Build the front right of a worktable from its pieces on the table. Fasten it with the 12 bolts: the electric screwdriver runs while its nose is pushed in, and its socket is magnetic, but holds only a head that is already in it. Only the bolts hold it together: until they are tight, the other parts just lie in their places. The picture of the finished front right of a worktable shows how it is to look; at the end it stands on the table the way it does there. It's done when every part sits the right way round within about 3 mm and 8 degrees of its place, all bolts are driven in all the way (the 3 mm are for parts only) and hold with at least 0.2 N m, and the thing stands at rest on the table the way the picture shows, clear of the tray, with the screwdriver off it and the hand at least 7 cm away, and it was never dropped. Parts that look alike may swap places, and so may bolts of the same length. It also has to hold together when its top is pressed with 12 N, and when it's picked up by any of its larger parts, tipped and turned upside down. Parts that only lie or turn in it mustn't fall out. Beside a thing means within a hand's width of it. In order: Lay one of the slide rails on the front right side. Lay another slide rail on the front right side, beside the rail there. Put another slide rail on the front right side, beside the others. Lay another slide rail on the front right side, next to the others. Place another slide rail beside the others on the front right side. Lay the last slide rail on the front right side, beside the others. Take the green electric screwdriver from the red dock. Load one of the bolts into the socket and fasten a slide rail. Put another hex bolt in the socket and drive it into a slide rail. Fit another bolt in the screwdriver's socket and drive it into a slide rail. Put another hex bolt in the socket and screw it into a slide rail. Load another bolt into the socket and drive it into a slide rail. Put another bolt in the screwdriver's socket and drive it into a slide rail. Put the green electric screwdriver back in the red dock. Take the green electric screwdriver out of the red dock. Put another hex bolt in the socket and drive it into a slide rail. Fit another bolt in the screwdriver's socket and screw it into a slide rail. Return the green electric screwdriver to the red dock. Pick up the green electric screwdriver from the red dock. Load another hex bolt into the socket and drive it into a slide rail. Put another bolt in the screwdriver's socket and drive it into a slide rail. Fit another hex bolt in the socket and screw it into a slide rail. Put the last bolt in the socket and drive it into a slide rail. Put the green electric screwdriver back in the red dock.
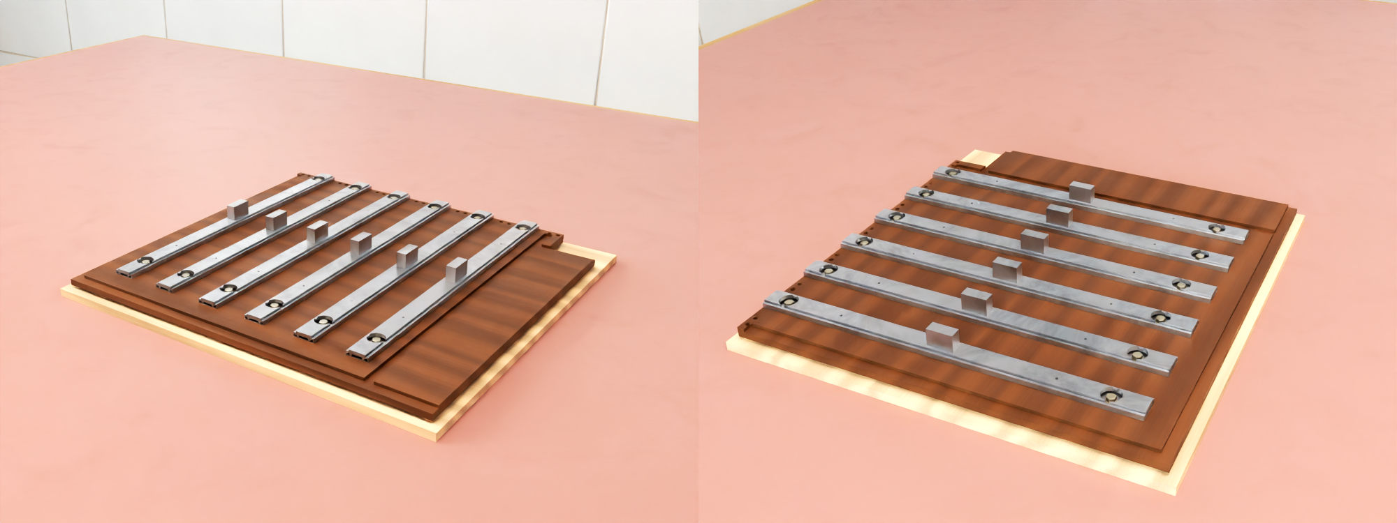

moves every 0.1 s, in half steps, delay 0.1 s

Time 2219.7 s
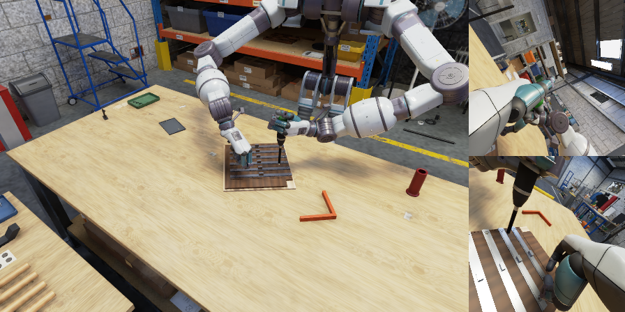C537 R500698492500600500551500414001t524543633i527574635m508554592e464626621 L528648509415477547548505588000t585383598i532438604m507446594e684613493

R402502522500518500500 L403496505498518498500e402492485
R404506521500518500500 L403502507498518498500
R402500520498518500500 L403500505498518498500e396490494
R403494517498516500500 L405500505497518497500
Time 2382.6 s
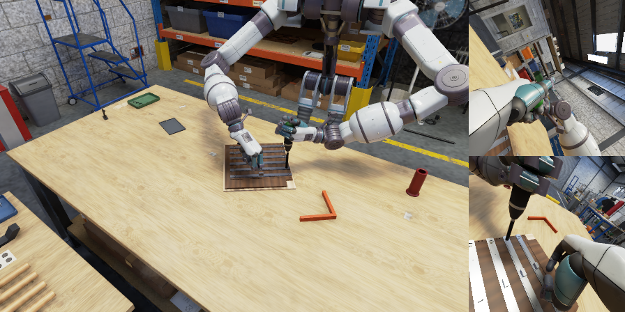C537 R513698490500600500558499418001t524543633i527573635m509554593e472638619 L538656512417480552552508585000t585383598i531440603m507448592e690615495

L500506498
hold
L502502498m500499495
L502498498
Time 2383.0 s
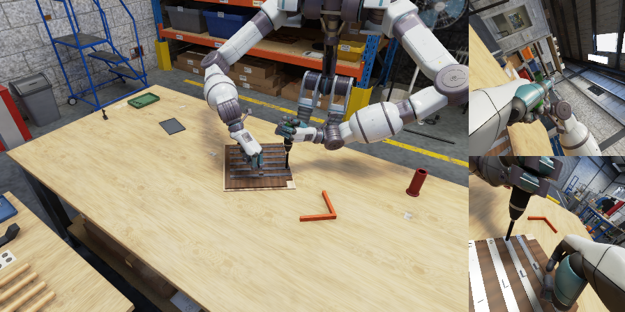C537 R513698490500600500558499418001t524543633i527573635m509554593e472638619 L538657512417480552552508585000t585383598i531440603m507448592e690615495

L502496498
L503496497
Le495496497
hold
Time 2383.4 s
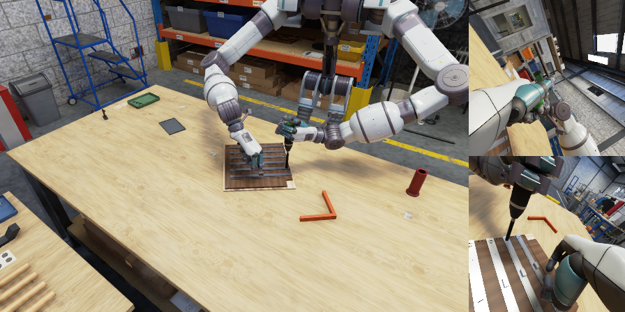C537 R513698489500600500558499418001t524543633i527573635m509554593e472638619 L538656511417479552552508585000t585383598i531440603m507448592e690615495

hold
hold
hold
hold
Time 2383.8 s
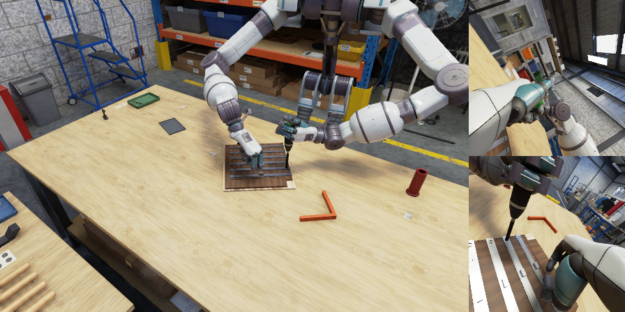C537 R513698489500600500558499418001t524543633i527573635m509554593e472638619 L538656511417478552552508585000t585383598i531440603m507448592e690614495

hold
hold
hold
hold
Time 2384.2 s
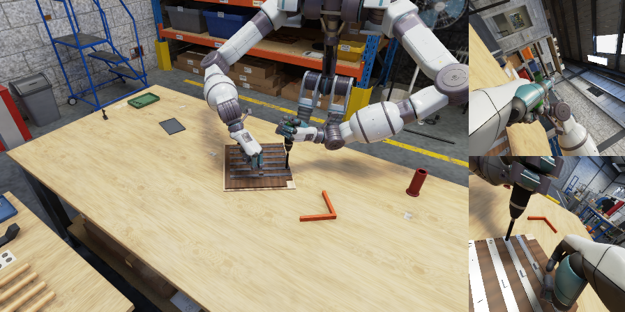C537 R513698489500600500558499418001t524543633i527573635m509554593e472638619 L538656511417478552552508585000t585383598i531440603m507448592e690614495

hold
hold
hold
hold
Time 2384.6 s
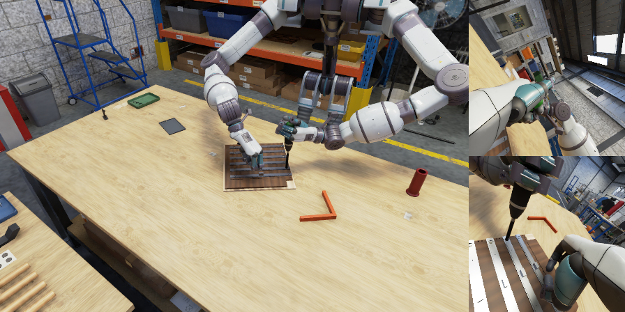C537 R513698489500600500558499418001t524543633i527573635m509554593e472638619 L538656511417478552552508585000t585383598i531440603m507448592e690614495

hold
hold
hold
L498504502
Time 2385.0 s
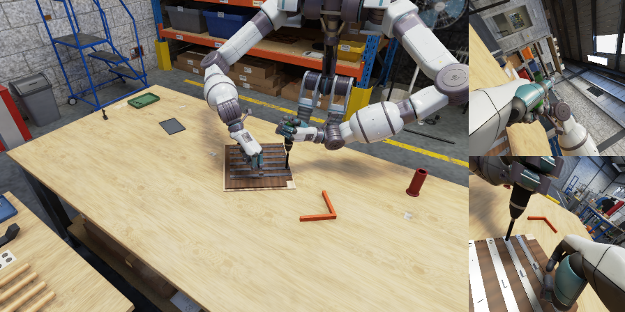C537 R513698489500600500558499418001t524543633i527573635m509554593e472638619 L538656511417478552552508585000t585383598i531440603m507448592e690614495

L498506502
L498508500
L500508500
hold
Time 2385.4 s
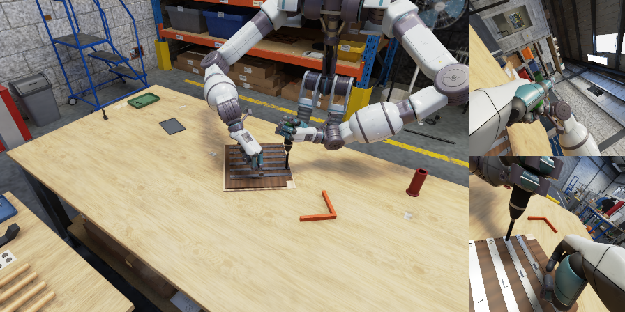C537 R513698490500600500558499418001t524543633i527573635m509554593e472638619 L538656511417479552552508585000t585383598i531440603m507448592e689615495

hold
hold
hold
L502506500
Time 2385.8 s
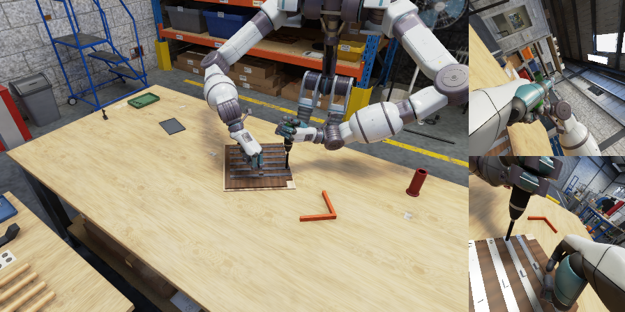C537 R513698490500600500558499418001t524543633i527573635m509554593e472638619 L538657511417480552552508585000t585383598i531440603m507448592e689615495

hold
hold
hold
hold
